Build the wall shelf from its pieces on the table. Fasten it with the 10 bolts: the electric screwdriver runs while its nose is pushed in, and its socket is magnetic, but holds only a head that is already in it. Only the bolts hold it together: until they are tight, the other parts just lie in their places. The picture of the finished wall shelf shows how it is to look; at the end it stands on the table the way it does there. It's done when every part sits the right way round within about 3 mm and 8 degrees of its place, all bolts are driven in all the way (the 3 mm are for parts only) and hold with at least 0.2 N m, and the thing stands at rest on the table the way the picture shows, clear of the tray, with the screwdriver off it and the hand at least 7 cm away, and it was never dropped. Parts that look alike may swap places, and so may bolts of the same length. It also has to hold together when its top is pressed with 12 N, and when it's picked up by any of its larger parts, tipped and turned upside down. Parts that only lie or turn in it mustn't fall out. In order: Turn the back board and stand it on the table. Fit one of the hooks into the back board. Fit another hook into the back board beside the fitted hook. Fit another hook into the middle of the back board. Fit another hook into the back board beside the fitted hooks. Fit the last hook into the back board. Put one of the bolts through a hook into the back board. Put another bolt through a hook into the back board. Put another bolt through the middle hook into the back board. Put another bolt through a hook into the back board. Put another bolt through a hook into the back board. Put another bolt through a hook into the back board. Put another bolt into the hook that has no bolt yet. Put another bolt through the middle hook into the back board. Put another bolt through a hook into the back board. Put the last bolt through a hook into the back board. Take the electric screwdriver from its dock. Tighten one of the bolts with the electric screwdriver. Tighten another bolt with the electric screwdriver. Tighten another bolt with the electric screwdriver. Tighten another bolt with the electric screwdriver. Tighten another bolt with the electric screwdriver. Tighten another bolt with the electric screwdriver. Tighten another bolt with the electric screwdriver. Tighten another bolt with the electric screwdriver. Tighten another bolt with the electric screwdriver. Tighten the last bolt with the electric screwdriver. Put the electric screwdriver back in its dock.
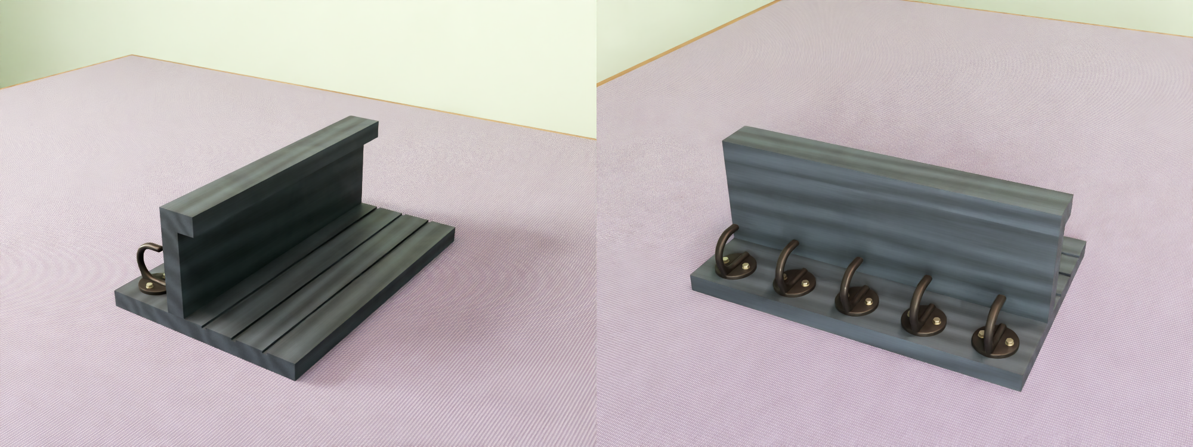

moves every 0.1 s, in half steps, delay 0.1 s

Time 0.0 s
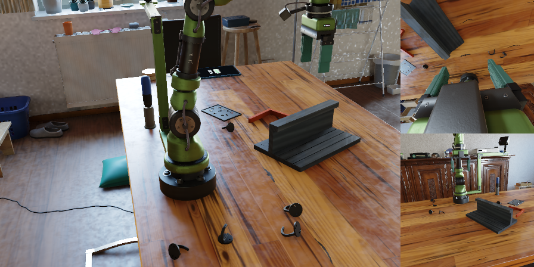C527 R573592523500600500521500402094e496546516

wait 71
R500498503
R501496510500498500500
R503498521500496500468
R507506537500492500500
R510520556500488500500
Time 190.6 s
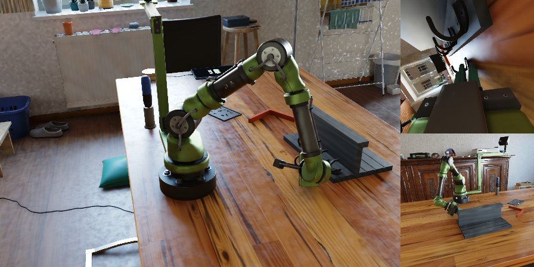C527 R571673526508548587495588452010e541575496

R500490492490500501514
R497480494474502505500
R497472497457502509500
R497464503440504511500
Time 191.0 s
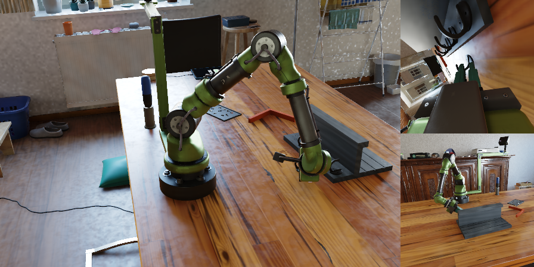C527 R571670524507559580493581441018e538570500

R497458506430506512500
R495460513427508512500
R496468520429508511500
R498480524435508508500
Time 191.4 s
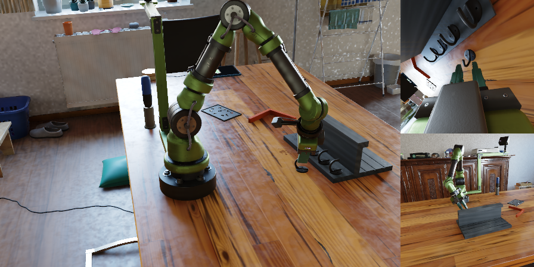C527 R570662526503591541484541410024e520555519

R499492523442508507500e463496566
R501504518456506505500
R499514514472504502500
R500514508487502501500
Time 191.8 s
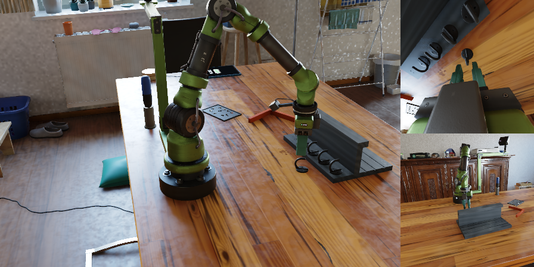C527 R570661530500600504479504402024e511552532

hold
R500502500500500500500
hold
hold
hold
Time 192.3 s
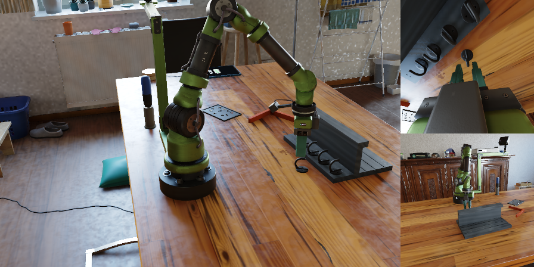C527 R570663531500600500478500402024e512553535

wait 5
R500502500
R500508500
R501514499
R501522499
R501528499
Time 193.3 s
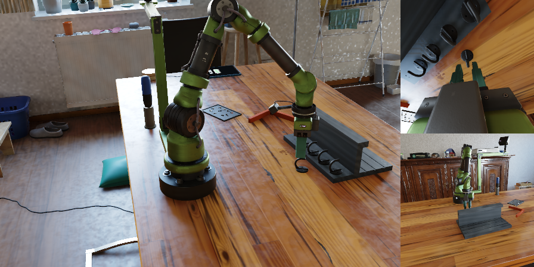C527 R570664530500600500478500402024e513554536

R501526499
R501520499
R500512500
hold
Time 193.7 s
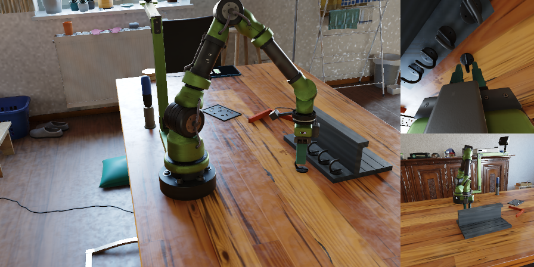C527 R570669530500600500478500402024e516556537

hold
R500498500500500500476
hold
hold
hold
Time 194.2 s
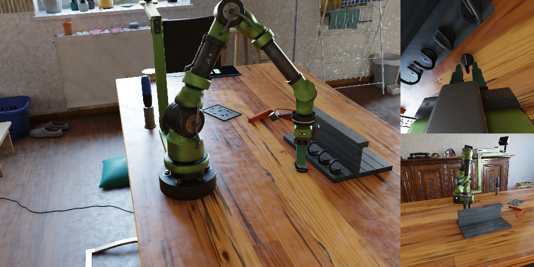C527 R570670530500600500478500402019e516556537

hold
hold
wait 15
R500498500
R500492500
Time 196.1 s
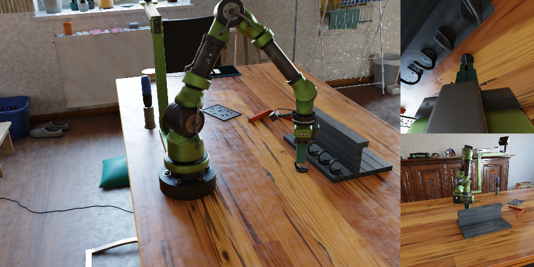C527 R570670530500600500478500402006e516556537

R496480504500498500500
R488466508500494500500
R481458520500490500500
R476456539500484500500
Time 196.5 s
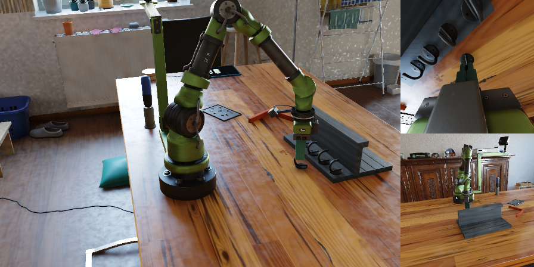C527 R569666531500600500480500402006e513554536

R478460558499480501500
R482466576500476503500
R489474589501474501500
R497484595500472500500
